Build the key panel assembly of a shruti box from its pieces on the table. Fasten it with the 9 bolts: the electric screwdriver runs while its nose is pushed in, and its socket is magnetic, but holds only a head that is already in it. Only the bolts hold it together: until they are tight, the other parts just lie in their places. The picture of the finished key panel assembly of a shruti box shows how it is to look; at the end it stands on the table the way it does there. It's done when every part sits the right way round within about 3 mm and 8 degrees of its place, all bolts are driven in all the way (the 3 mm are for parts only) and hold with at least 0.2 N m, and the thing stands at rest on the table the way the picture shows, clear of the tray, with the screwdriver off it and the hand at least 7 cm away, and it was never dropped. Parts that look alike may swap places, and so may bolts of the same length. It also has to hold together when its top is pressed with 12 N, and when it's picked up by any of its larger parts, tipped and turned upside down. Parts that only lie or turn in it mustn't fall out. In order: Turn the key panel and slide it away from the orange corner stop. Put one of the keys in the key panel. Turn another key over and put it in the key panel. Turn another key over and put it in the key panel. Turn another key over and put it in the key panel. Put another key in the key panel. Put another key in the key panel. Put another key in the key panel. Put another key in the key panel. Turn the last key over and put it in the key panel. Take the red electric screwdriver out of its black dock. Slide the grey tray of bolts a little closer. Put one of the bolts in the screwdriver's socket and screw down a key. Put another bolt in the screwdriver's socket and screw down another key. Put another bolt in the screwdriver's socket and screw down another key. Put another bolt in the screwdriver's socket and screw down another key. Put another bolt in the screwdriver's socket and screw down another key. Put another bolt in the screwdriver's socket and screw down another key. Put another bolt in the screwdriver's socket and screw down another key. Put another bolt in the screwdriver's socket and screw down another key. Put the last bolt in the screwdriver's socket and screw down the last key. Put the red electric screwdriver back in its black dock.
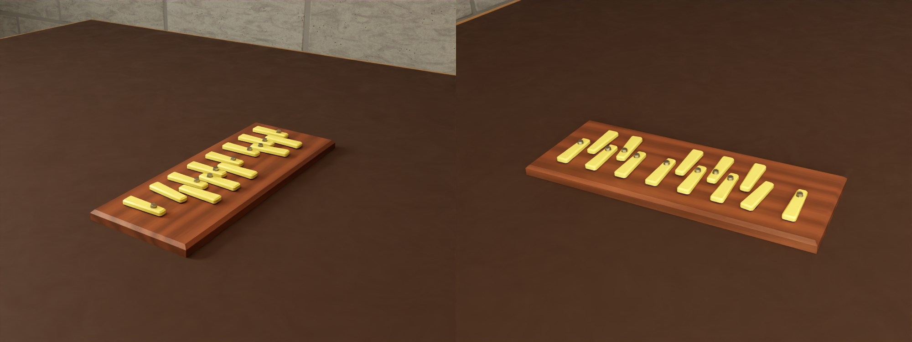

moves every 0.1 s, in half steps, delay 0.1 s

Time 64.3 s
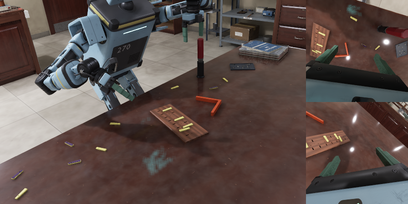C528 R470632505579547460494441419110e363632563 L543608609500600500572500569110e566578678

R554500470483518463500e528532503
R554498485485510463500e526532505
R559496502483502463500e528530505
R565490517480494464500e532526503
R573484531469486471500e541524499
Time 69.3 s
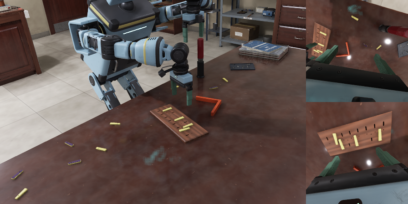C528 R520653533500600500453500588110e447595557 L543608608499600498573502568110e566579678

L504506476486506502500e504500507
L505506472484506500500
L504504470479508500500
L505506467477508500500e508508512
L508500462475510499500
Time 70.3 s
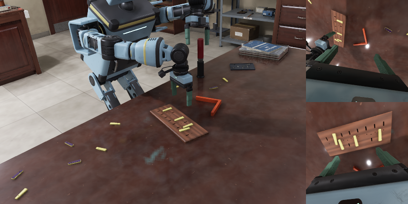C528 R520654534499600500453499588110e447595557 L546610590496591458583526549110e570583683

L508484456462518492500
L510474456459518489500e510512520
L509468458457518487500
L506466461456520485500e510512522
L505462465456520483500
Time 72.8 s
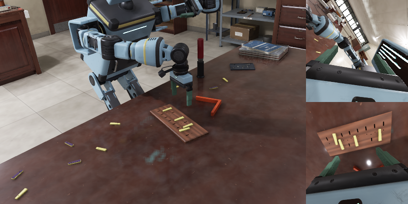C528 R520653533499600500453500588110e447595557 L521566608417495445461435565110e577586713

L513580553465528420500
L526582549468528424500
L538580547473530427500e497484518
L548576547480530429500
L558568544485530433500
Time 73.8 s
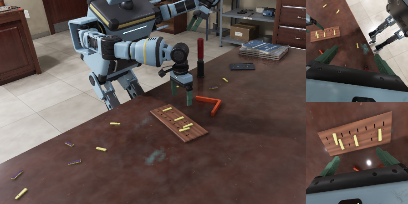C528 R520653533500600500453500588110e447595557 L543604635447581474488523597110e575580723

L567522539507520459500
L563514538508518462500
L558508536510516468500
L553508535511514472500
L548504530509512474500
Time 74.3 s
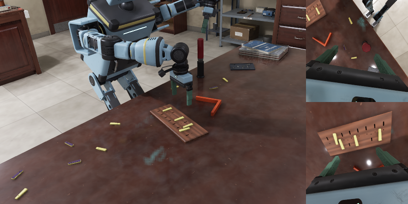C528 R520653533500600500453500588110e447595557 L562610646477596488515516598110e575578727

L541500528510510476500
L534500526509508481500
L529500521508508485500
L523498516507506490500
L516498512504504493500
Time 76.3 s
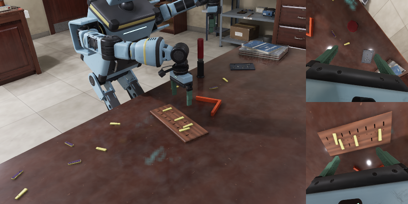C528 R520653533500600500453500588110e447595557 L575610655499600500528500596110e574578729

R500504500
R501510502500500500485
R501516502
R500522500500500500478
R499526498
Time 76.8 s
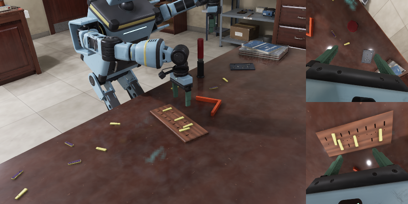C528 R520656534500600500453500588083e447596557 L575610655499600500528500596110e574578729

R498530499500500500472
R498532501
R501528502500500500478
R501524502
R498520501500500500494
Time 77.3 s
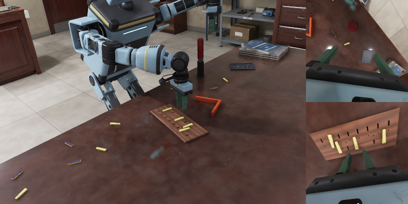C528 R520663534499600500453500588033e447600557 L575610655499600500528500596110e574578729

R499514498
hold
R500502500
hold
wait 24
R500506500
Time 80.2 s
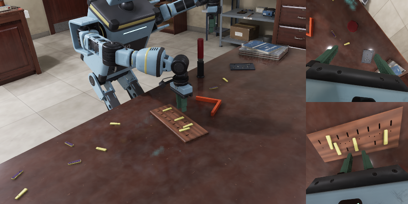C528 R519666533499600500453500588028e447602557 L575610655499600500528500596110e574578729

R500514500500498500500
R499526498
R499534496
R501538498
R502534499499498498500
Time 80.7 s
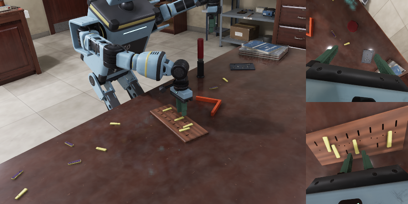C528 R519672533499600500452500588028e448605558 L575610655499600500528500596110e574578729

R501526502
R500514500500500500500
R502508499
hold
hold
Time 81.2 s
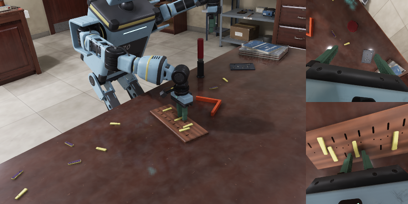C528 R520677533500600500451500587028e449608559 L575610655499600500528500596110e574578729

R500500500500500500471
hold
hold
hold
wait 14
R498500501500504500500
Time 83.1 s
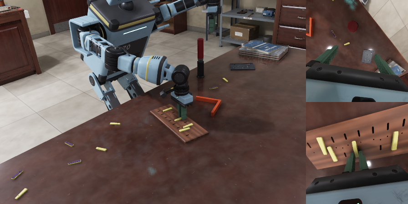C528 R520677533500600500451500587013e449608559 L575610655499600500528500596110e574578729

R496500501500506500500
R492500502500512500500
R487500504500518500500
R483500507500526500500
R484500509501532502500
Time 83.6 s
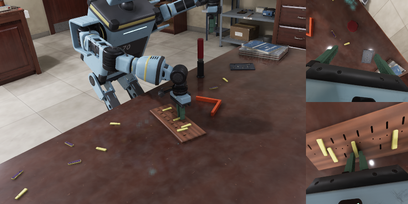C528 R518677534500600500461500592013e446608557 L575610655499600500528500596110e574578729

R482502509501536502500
R480502510500538500500
R476502509500540500500
R476502509502540499500
R474502509502540501500
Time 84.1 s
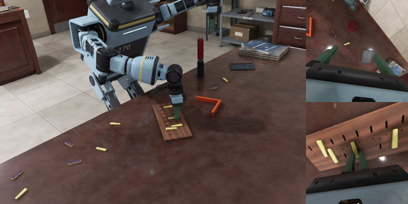C528 R513677536500600500493500600013e440607554 L575610655499600500528500596110e574578729

R474500509501542502500
R474500509501542502500
R476500509500540500500e474488489
R474500509500540500500
R472500510500540500500
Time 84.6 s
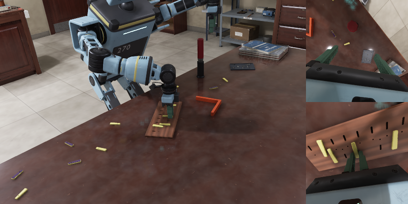C528 R506677538500600500529500596013e432605550 L575610655499600500528500596110e574578729

R472500512501540502500
R472500510501540502500
R472500510500538500500
R474500509500534500500
R479500508500528500500
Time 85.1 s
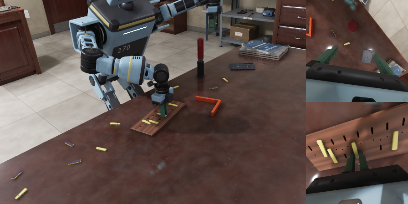C528 R498677541500600500561500579013e424604548 L575610655499600500528500596110e574578729

R485500504501522502500
R490500503502516501500
R494500502502510499500
hold
hold
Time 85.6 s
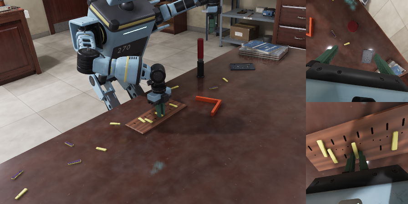C528 R495677542500600500572500569013e420604547 L575610655499600500528500596110e574578729

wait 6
R500500500500502500515
hold
hold
hold
R500498500
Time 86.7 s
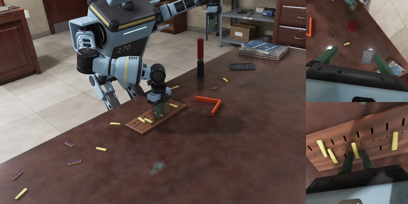C528 R495677542500600500573500569028e420604547 L575610655499600500528500596110e574578729

R500494500
R502484499
R500472500
R498462501
R498456499
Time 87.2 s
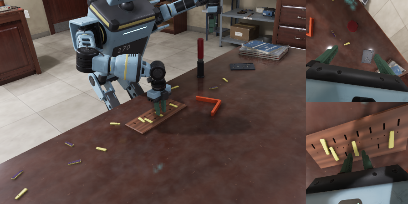C528 R495673542500600500573500569028e420602547 L575610655499600500528500596110e574578729

R499458498
R500470500
R502482499
R500492500
hold
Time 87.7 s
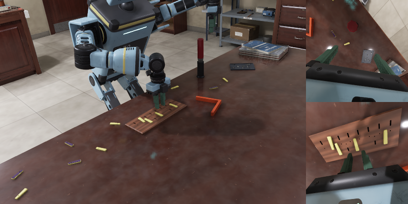C528 R495665542500600500573500569028e419598546 L575610655499600500528500596110e574578729

hold
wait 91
L500500500500500500497
L502506499499494498500
L505514496499486498491
L507530490500470500500
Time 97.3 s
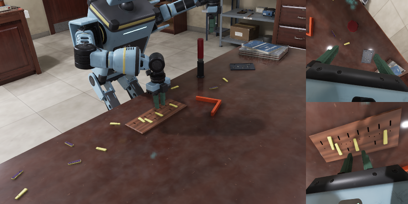C528 R495665542500600500573500569028e419598546 L575611655500600500526500596107e574578729

L510546485500452500488e504506493
L515562481500436500500
L519572478500426500488
L521580478500420500500
L520576476500420500489e505518482
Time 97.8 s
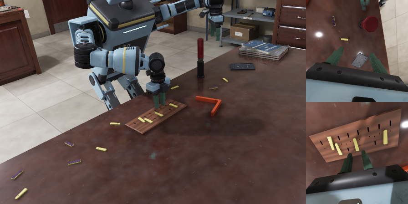C528 R495665542500600500573500569028e419598546 L578625651500600500478500598074e575581726

L520576476500420500500
L520574474499420498488
L520576476499420498500
L520576476498420499488e503520474
Re502498499 L520574476498420501500
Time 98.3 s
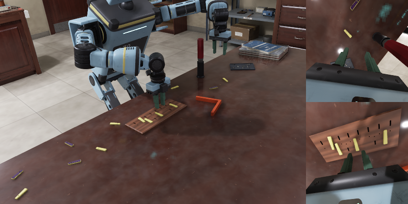C528 R495665542500600500573500569028e419598546 L584646644500600501416499555050e577588720

L520570476500420500491
L518564476499426498500
L515564479499434498497
L512544482500452500500
L507528488500470500500
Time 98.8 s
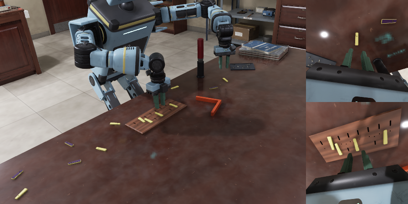C528 R495665542500600500573500569028e419598546 L589665637500600500401500487026e578594711

L505516495499484498500
hold
hold
hold
hold
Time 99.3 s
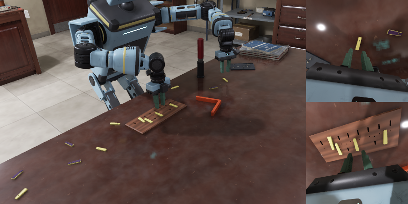C528 R495665542500600500573500569028e419598546 L590669636500600500404500472026e578595709

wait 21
L500508500
L498518501498498501500
L496530501
L496538501
L498538501
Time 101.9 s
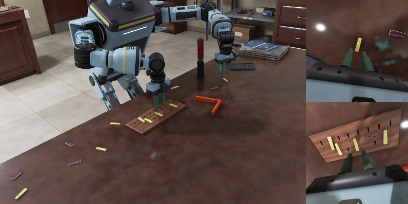C528 R495665542500600500573500569028e419598546 L590674636500600500404500472026e578597709

L500532500
L500522500
L500512500
hold
hold
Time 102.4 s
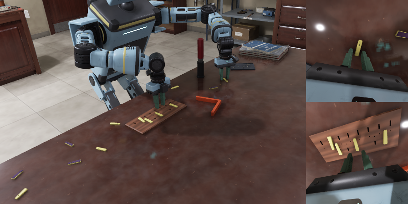C528 R495665542500600500573500569028e419598546 L590680636500600500404500472026e578601708

L500500500500500500474
hold
hold
hold
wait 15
R498500501 L500496500
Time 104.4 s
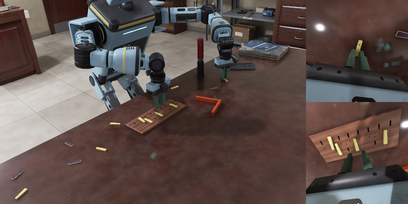C528 R495665542500600500573500569028e419598546 L590680636500600500404500472012e578601708

R494498502 L500488500
R485496504 L499476498
R474496505 L499460498
R464494506 L500444500
R457494508 L502428501
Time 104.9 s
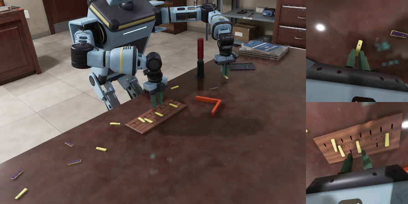C528 R491664543500600500573500569028e416597546 L590673635500600499404500472012e578599709

R453494509 L502416501e498460507
R452494507e453494496 L500404500
R454494507 L499400498e497456503
R451496512e454504498 L498402501502500501500
R457484508 L501390496e493450496
